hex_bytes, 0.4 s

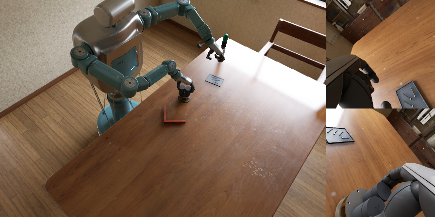R 148 1175 1067, 1 100 2, 97 -1 -24, 60, tips 15 8 125, 23 83 125, 6 83 125. L 347 1098 1250, 0 100 0, -93 0 36, 26, tips 16 -18 107, 16 -75 107, 6 -44 74. Base. Camera 2031, 1 79 61, 100 -1 0

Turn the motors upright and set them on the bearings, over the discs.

7FC8068378008008008797F877F82780D83C817804837811800800800800800800B95800800800800800800800800800800800800
